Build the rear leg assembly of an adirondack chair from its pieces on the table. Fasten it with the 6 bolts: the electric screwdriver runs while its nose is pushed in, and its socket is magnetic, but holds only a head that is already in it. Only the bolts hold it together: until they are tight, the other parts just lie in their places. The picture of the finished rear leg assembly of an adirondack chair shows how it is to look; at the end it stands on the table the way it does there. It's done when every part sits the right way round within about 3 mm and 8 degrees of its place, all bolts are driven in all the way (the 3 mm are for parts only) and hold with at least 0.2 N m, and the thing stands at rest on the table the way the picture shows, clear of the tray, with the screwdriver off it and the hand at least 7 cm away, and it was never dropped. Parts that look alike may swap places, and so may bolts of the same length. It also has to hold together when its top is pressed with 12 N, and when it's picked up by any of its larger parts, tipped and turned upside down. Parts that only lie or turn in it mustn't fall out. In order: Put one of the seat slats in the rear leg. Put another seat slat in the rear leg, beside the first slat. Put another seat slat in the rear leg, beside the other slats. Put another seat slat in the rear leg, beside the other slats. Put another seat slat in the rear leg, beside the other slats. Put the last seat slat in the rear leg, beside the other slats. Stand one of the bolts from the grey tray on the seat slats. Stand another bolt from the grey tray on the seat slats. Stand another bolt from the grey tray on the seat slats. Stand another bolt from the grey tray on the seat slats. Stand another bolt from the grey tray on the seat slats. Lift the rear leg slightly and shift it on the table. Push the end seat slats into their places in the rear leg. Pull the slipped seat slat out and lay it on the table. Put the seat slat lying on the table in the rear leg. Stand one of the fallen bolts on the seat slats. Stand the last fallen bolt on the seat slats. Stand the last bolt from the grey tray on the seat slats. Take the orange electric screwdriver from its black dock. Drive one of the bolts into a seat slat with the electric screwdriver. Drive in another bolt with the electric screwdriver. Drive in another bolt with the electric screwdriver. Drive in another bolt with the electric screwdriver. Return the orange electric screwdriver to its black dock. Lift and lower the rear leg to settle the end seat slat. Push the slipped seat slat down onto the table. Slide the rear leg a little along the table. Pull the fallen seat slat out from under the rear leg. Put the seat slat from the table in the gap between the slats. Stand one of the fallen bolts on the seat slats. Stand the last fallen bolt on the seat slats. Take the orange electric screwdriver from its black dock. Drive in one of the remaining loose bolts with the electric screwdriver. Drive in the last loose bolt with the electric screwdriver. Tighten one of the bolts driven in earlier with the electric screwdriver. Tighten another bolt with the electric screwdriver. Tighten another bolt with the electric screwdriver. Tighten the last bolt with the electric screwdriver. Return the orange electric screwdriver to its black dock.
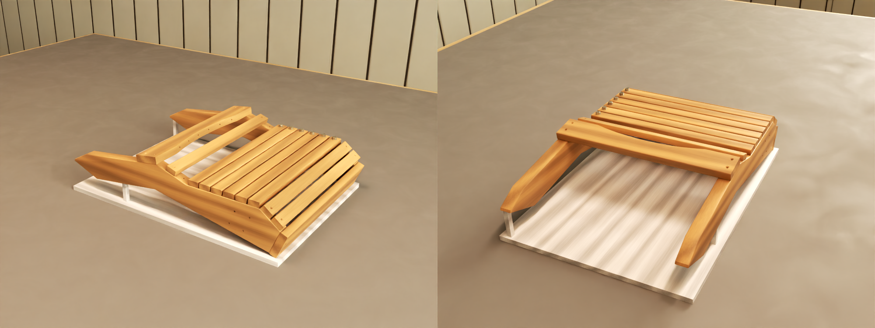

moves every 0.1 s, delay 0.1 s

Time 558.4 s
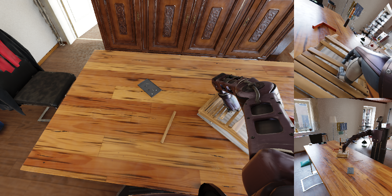C554 R614651344519598507567492427005t515526590i515549592m506538553r491536547l482535543e579574302 E496553

hold
R500500499
hold
hold
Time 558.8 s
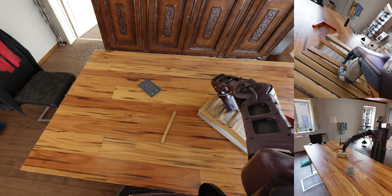C554 R614652344519598507567492427005t515526590i515549592m506538553r491536547l482535543e579575302 E496553

R499499499
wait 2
Rt500507497
hold
R499499499
